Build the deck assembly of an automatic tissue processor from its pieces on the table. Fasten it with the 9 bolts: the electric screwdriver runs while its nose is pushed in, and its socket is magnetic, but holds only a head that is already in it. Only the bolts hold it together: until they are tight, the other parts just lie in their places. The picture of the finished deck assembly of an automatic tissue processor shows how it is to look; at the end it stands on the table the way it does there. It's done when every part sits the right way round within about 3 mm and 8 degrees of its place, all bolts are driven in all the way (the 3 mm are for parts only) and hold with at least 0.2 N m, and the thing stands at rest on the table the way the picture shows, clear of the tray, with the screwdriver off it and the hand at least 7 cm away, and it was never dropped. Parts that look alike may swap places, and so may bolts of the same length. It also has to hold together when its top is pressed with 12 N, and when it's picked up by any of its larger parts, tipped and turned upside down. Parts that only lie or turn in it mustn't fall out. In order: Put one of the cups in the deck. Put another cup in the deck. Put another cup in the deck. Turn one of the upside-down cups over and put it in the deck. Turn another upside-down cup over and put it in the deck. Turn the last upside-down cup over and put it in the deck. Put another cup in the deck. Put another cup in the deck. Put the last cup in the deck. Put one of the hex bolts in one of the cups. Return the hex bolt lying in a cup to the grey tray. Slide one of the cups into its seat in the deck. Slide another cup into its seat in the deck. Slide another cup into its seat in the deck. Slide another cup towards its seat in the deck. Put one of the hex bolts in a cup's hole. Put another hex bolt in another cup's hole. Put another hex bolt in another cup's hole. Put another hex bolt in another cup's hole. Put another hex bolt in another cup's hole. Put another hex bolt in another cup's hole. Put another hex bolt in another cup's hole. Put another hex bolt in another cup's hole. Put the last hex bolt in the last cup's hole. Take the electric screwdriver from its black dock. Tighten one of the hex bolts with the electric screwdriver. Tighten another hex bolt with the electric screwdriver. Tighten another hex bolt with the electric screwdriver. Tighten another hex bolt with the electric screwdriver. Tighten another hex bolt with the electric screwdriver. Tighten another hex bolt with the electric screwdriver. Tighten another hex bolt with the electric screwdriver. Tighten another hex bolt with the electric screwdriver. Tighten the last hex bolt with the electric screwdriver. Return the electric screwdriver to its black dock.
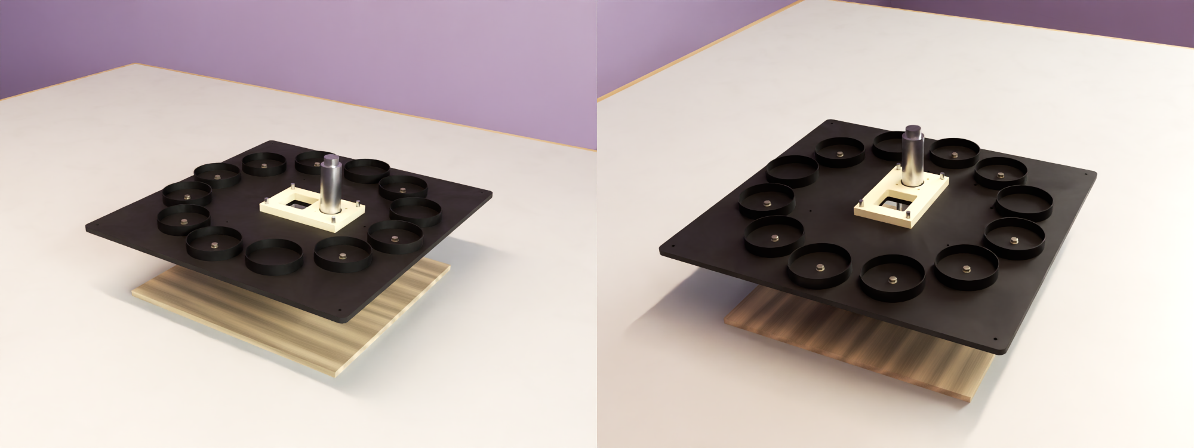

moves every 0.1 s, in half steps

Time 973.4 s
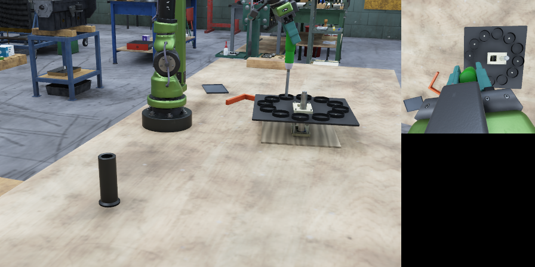C519 R580554644544590502504500400037e478492633

R500510500
R500510500
hold
R500510500
hold
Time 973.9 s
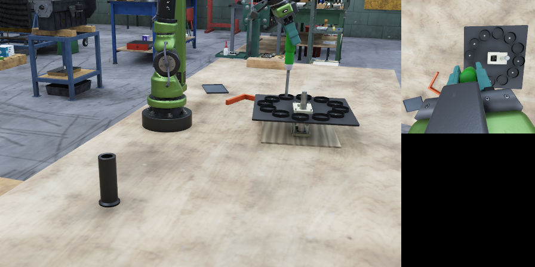C519 R580555644544590502504500400037e478492633

hold
R502510499
hold
hold
R500508500
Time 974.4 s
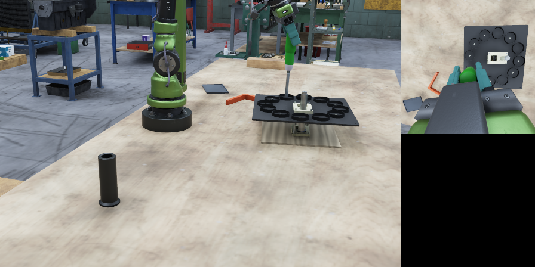C519 R580556644544590502504500400037e478492633

hold
R500508500500500500500
hold
R500510500
hold
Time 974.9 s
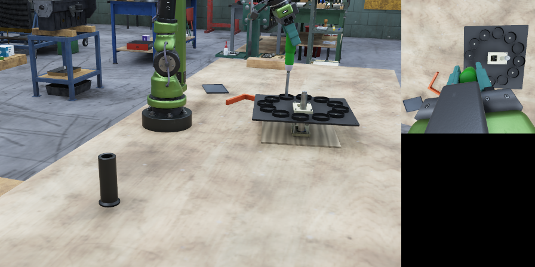C519 R580556644544590502504500400037e478492633

hold
hold
hold
hold
hold
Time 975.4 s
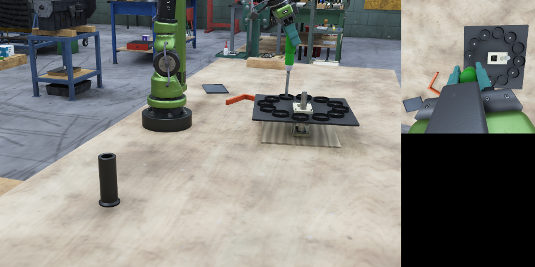C519 R580556644544590502504500400037e478492633

R500510500
hold
R500510500
hold
hold
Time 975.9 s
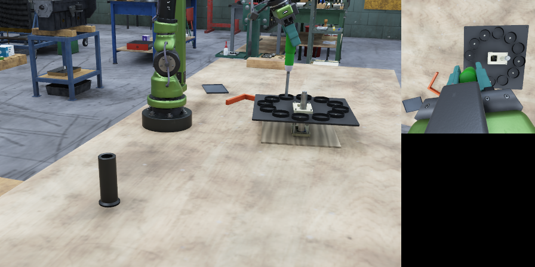C519 R580556644544590502505500400036e478492633

hold
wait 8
R498506501
R500504500
R500502500500498500500
R501500502500492500500
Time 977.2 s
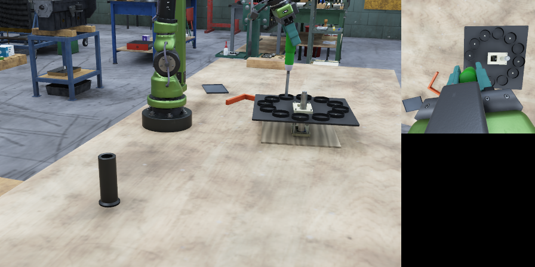C519 R580555644544590503506500400036e478492633

R501498502500490500500
R500496500
R500492500
R499482498
R497472497
